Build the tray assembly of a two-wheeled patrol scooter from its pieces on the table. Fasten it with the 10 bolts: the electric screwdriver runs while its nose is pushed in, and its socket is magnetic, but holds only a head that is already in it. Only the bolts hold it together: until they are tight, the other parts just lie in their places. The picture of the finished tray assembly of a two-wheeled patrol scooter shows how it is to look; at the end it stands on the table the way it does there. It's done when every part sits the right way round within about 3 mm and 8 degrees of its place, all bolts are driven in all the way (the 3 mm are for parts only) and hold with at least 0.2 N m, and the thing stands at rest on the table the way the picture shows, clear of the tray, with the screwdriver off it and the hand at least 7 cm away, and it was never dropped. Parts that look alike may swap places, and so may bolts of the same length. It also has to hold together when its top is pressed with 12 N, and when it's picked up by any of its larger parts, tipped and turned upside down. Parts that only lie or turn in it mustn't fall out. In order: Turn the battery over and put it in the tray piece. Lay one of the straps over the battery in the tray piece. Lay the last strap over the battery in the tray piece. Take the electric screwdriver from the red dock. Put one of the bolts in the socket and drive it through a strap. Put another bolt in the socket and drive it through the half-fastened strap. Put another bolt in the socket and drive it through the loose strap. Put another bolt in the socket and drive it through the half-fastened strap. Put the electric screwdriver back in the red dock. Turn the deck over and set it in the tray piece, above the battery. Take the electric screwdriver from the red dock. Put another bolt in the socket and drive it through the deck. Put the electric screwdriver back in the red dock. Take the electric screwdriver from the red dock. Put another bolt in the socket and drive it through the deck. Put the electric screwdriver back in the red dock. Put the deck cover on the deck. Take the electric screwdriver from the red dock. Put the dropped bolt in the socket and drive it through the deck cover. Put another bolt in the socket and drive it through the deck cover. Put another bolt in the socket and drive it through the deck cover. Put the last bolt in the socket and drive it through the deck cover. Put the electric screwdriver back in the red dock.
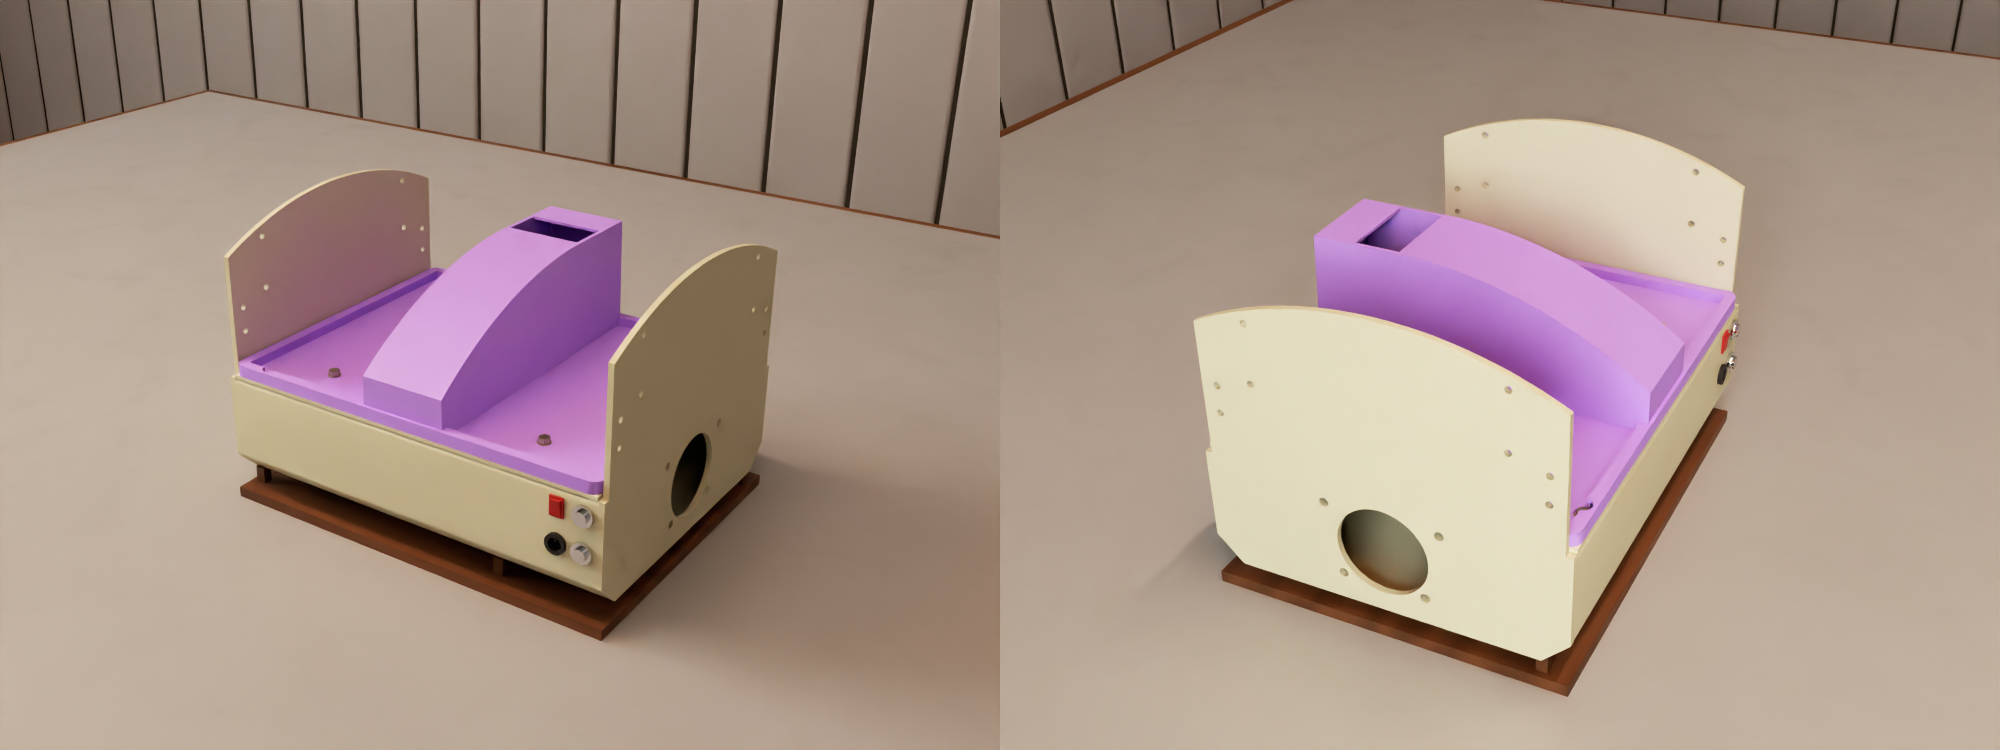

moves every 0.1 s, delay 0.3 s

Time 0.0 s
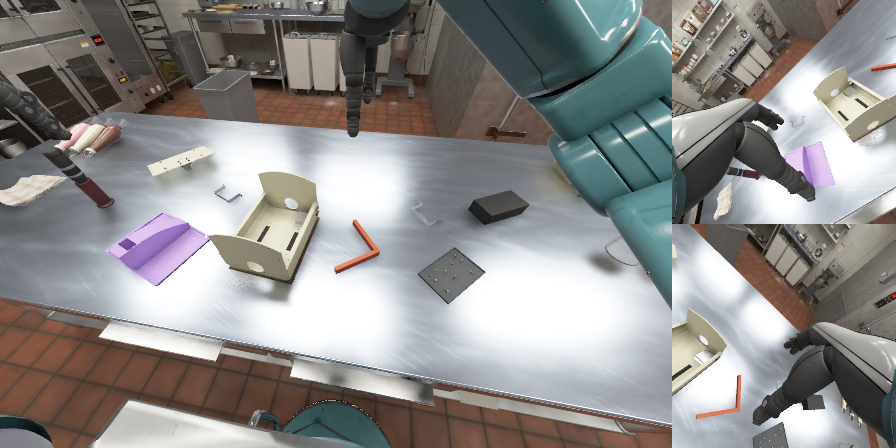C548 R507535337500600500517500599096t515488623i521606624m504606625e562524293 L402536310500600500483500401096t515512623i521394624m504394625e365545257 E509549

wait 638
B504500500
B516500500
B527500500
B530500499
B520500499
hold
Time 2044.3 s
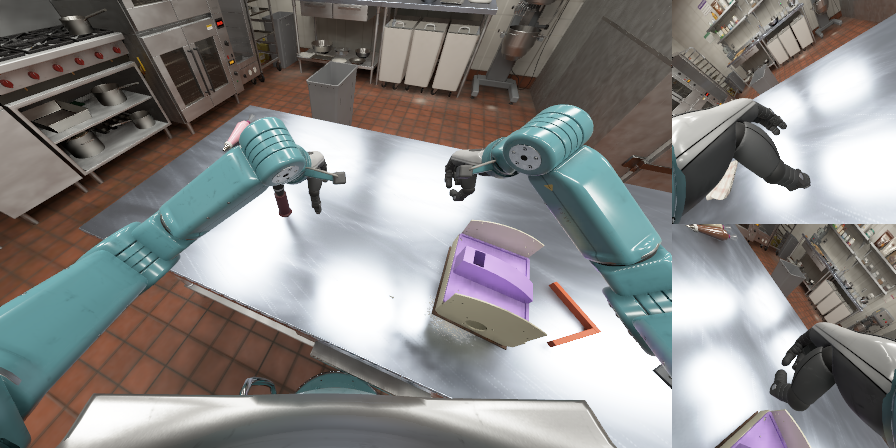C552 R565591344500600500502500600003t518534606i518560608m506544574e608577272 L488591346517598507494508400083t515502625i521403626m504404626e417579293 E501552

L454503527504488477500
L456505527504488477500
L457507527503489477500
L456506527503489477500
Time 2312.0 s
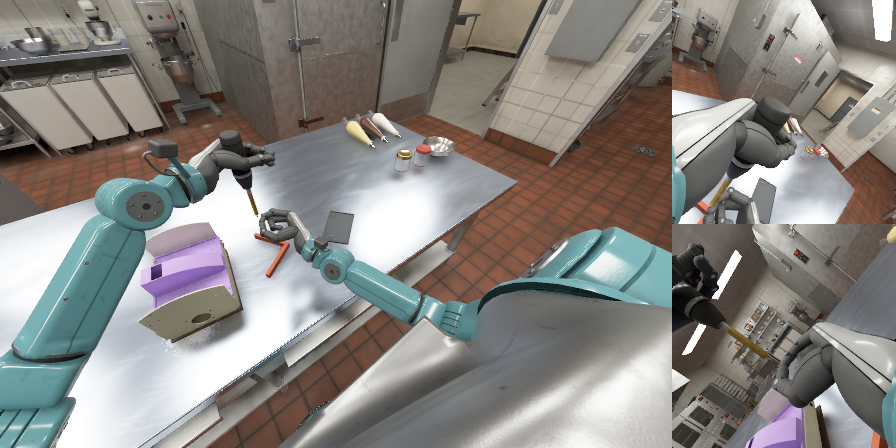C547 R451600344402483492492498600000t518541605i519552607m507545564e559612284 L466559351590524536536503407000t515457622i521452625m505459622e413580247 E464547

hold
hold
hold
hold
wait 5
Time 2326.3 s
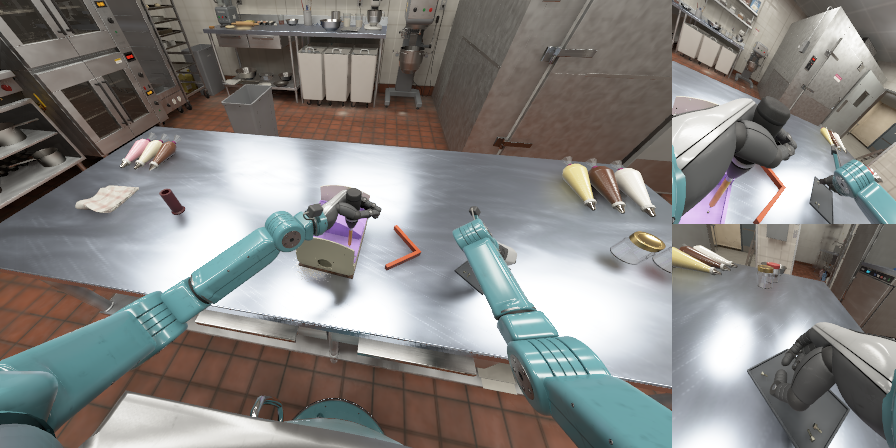C547 R616644348522587545590500456003t518534606i518560608m506544574e579597265 L523595348597523491490504401000t515457622i521453625m505459622e419599282 E509548

hold
hold
hold
hold
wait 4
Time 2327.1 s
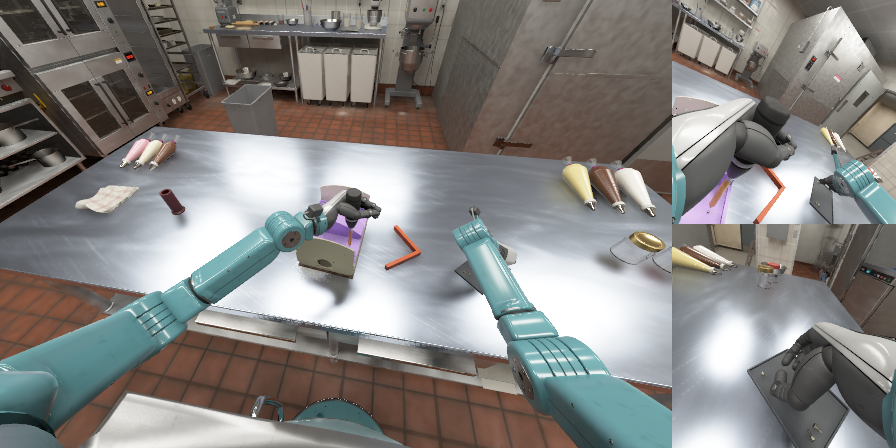C547 R616644348522587545590500456003t518534606i518560608m506544574e579597265 L523595348597523491490504401000t515457622i521453625m505459622e419599282 E509548

hold
hold
hold
hold
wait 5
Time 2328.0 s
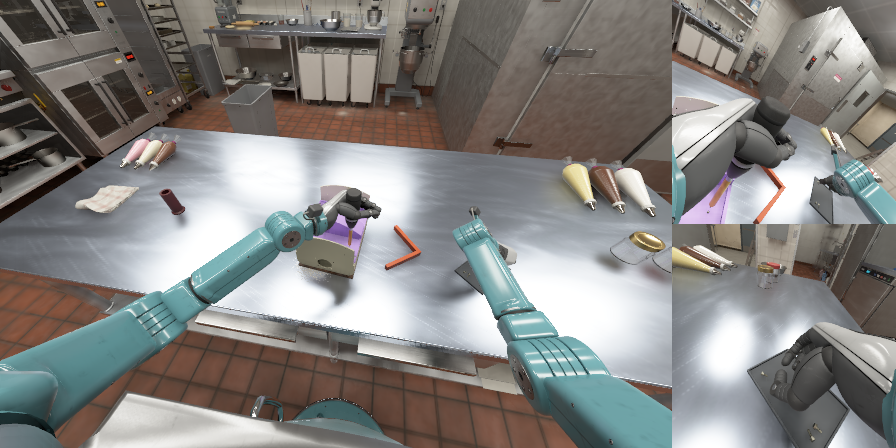C547 R616644348522587545590500456003t518534606i518560608m506544574e579597265 L523595348597523491490504401000t515457622i521453625m505459622e419599282 E509548

hold
hold
hold
hold
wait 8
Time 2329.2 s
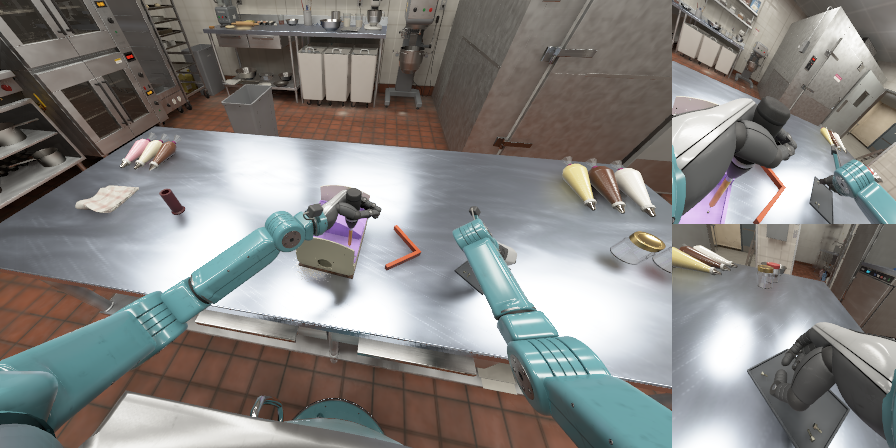C547 R616644348522587545590500456003t518534606i518560608m506544574e579597265 L523595348597523491490504401000t515457622i521453625m505459622e419599282 E509548

L500500499
L499501497
L499502496
L499503498
L500502499
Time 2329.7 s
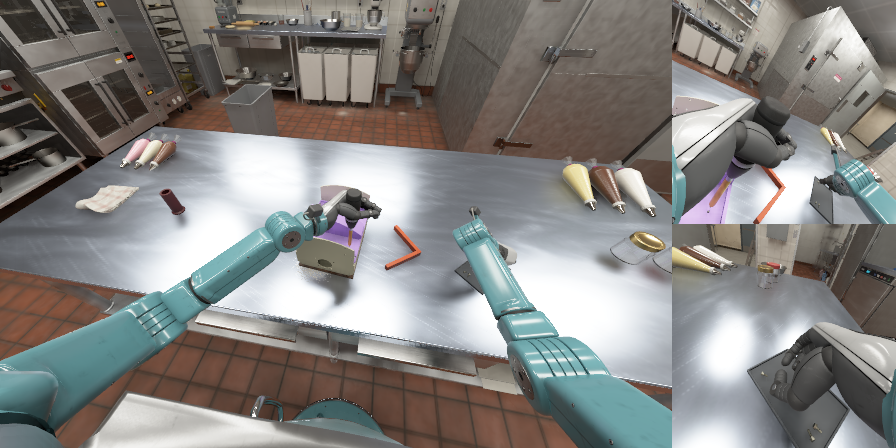C547 R616644348522587545590500456003t518534606i518560608m506544574e579597265 L523596348597523491490504401000t515457622i521453625m505459622e419599282 E509548

L500501499
L500500499
L500500500
L500501500
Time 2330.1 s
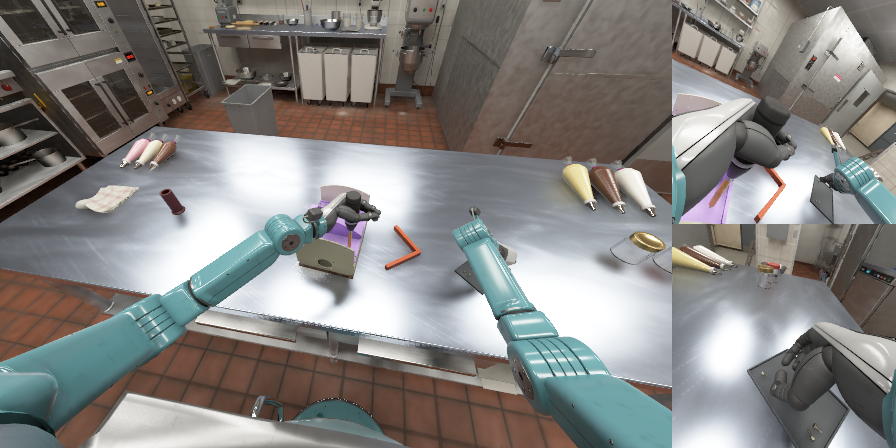C547 R616644348522587545590500456003t518534606i518560608m506544574e579597265 L523597347597523491490504401000t515457622i521453625m505459622e419599281 E509548

L500501500
L499501501
hold
L499501501
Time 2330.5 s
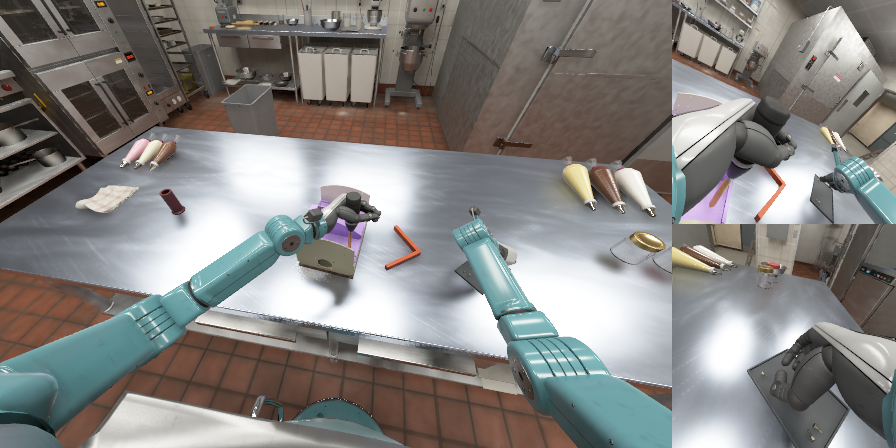C547 R616644348522587545590500456003t518534606i518560608m506544574e579597265 L523597347597523491490504401000t515457622i521453625m505459622e419599281 E509548

L500502500
L500499500
hold
L500499500
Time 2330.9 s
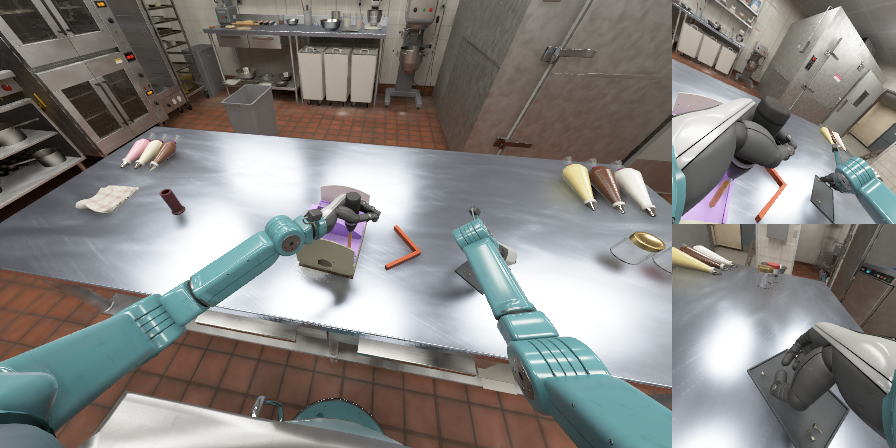C547 R616644348522587545590500456003t518534606i518560608m506544574e579597265 L523597347597523491490504401000t515457622i521453625m505459622e419599281 E509548

hold
hold
hold
Lt512469482
hold
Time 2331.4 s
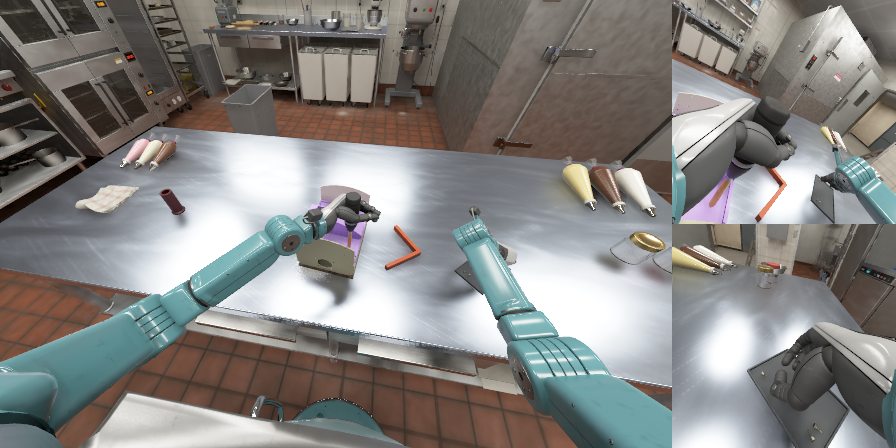C547 R616644348522587545590500456003t518534606i518560608m506544574e579597265 L523597347597523491490504401000t515457622i521453625m505459622e419599281 E509548

hold
L501498500
hold
L501498500
L501499500
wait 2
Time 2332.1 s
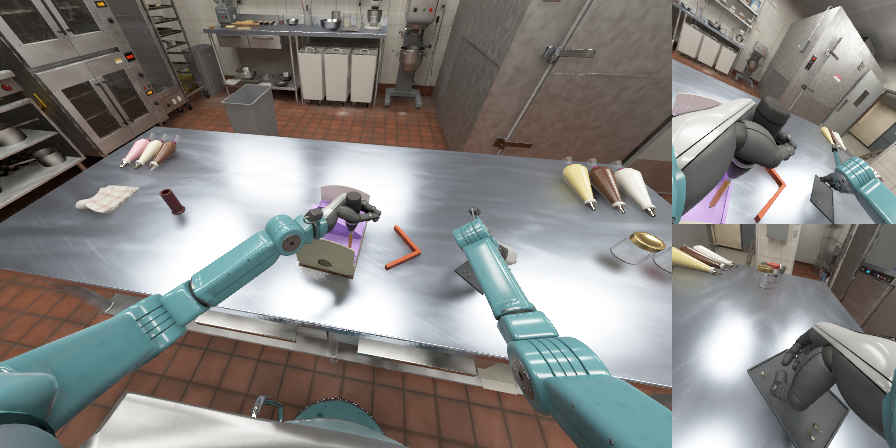C547 R616644348522587545590500456003t518534606i518560608m506544574e579597265 L523597347597523491490504401000t515457622i521453625m505459622e419599281 E509548

L500500500
hold
L501501500
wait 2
L500501500
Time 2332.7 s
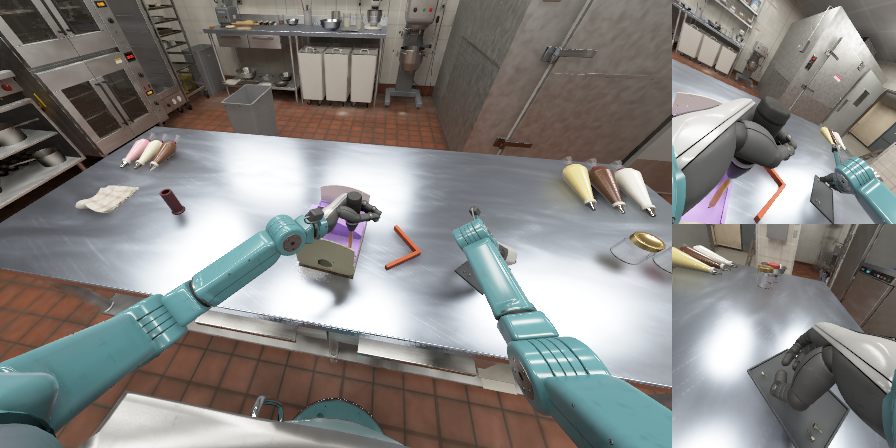C547 R616644348522587545590500456003t518534606i518560608m506544574e579597265 L523597347597523491490504401000t515457622i521453625m505459622e419599281 E509548

L500502500
L500499500
hold
L500499500
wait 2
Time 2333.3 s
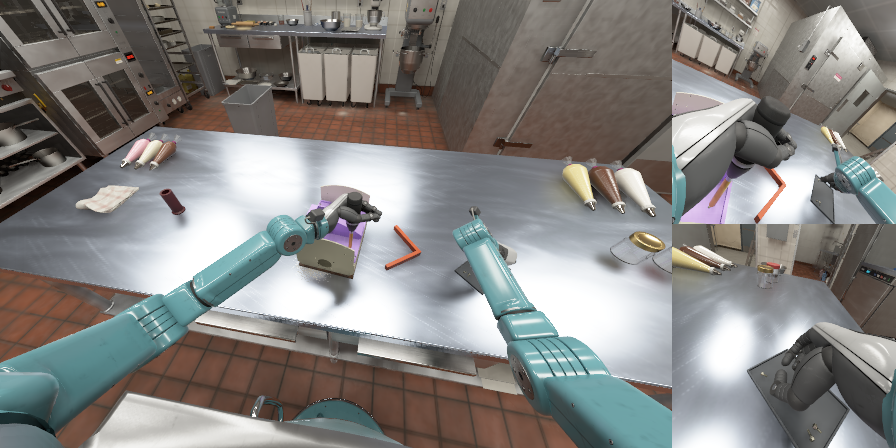C547 R616644348522587545590500456003t518534606i518560608m506544574e579597265 L524598347597524491490504401000t515457622i521453625m505459622e420599281 E509548

hold
hold
hold
hold
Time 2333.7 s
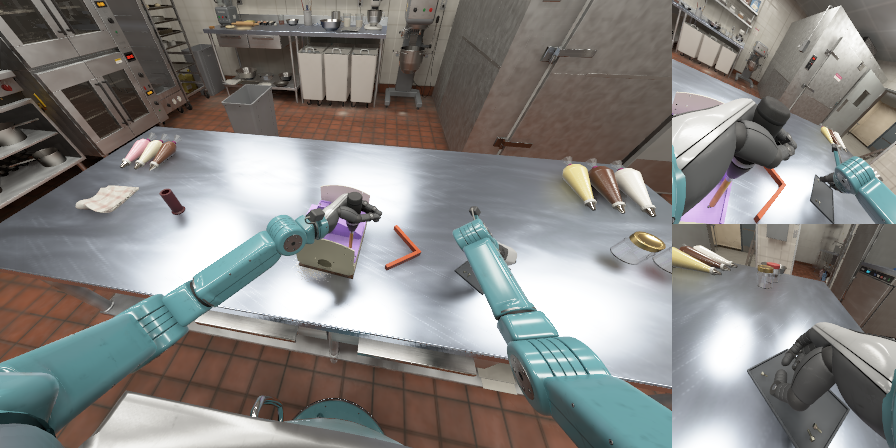C547 R616644348522587545590500456003t518534606i518560608m506544574e579597265 L524597347597523491490504401000t515457622i521453625m505459622e420599281 E509548

L499499500
L499498500
L499498500
L498499500
hold
L500500500
L500501500
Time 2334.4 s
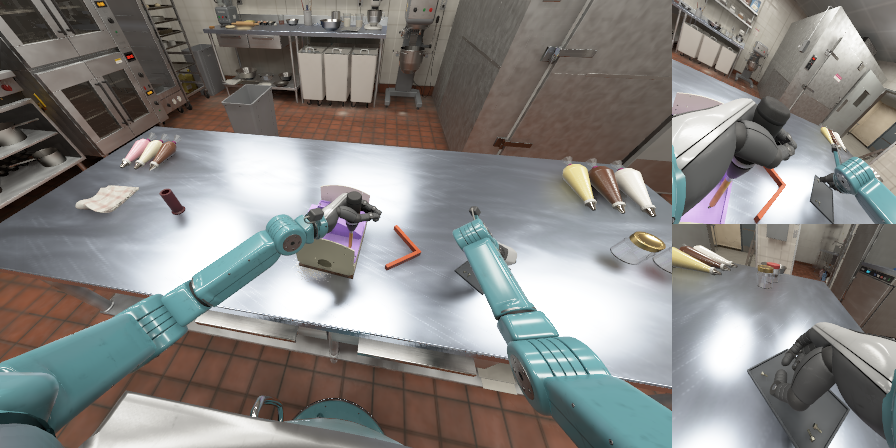C547 R616644348522587545590500456003t518534606i518560608m506544574e579597265 L523597347597523491490504401000t515457622i521453625m505459622e420599281 E509548

hold
L499501500
hold
L500501500
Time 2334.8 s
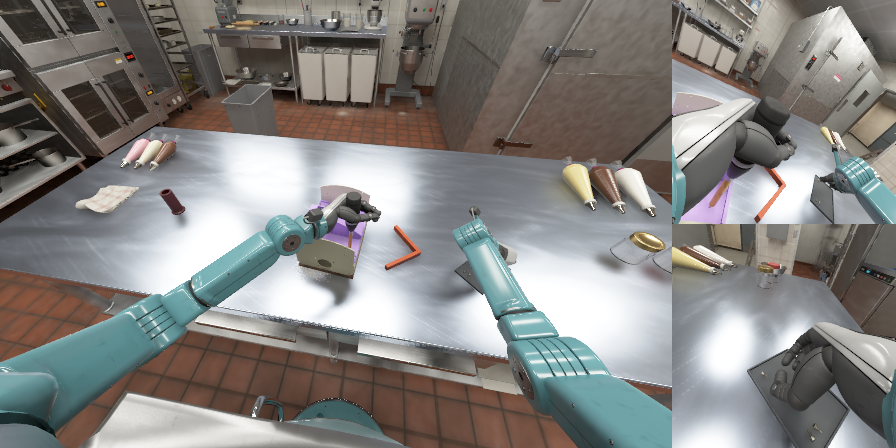C547 R616644348522587545590500456003t518534606i518560608m506544574e579597265 L523597347597523491490504401000t515457622i521453625m505459622e419599281 E509548

hold
L501501499
L500502499
L500503500
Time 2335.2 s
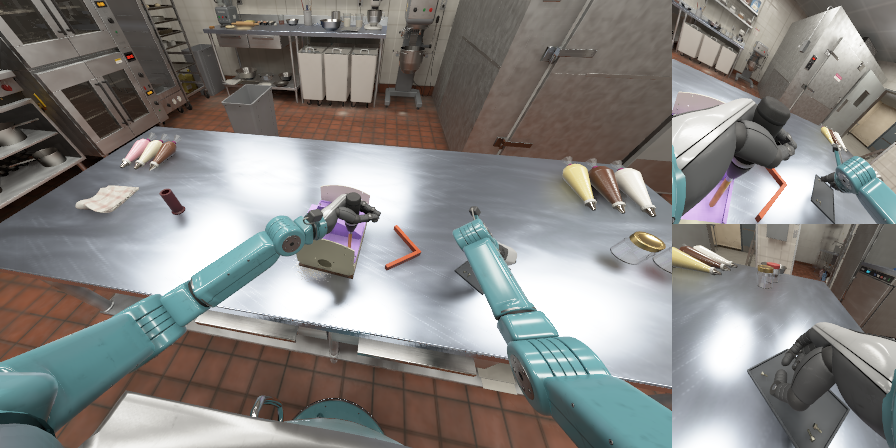C547 R616644348522587545590500456003t518534606i518560608m506544574e579597265 L523598347597523491490504401000t515457622i521453625m505459622e419599281 E509548

L500503500
L500499500
hold
hold
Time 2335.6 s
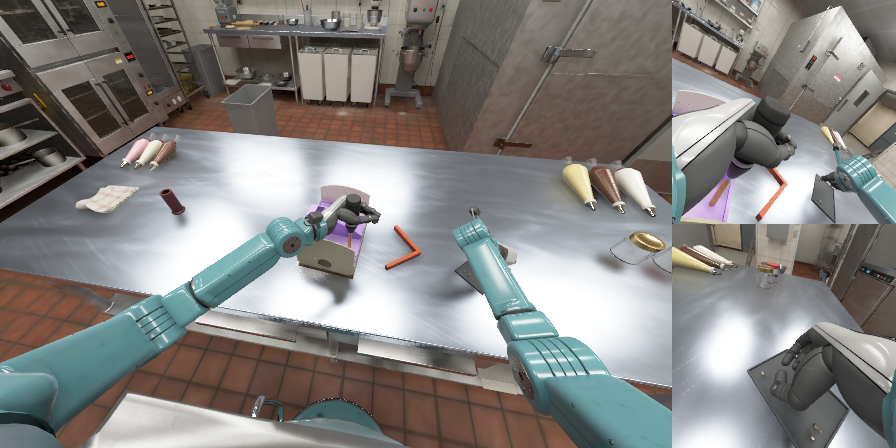C547 R616644348522587545590500456003t518534606i518560608m506544574e579597265 L523599347597523491490504401000t515457622i521453625m505459622e419599281 E509548

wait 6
L500502500
L500504500
L500506499
L500507499
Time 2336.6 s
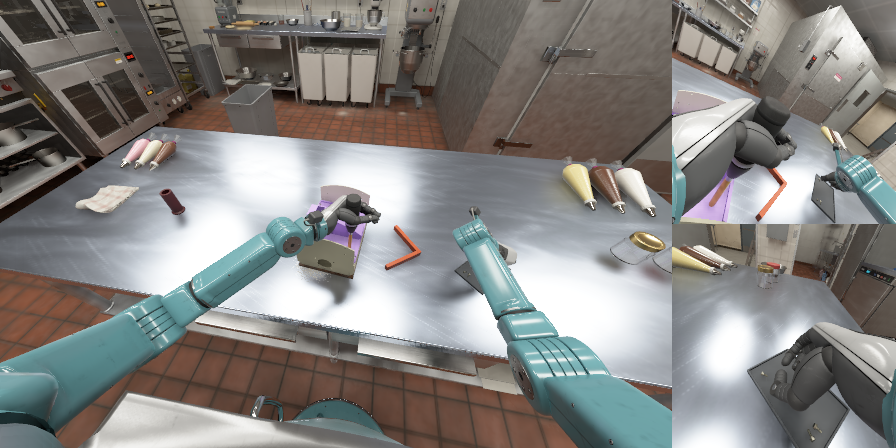C547 R616644348522587545590500456003t518534606i518560608m506544574e579597265 L523599347597523491490504401000t515457622i521453625m505459622e419599281 E509548

L500507500500501500500
hold
hold
hold
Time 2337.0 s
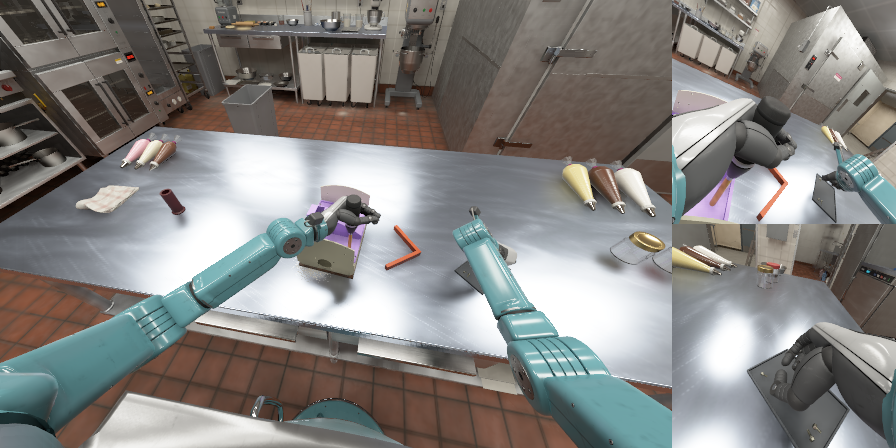C547 R616644348522587545590500456003t518534606i518560608m506544574e579597265 L523600347597524491490504401000t515457622i521453625m505459622e419599281 E509548

L500506499
hold
L500506499499501500500
hold
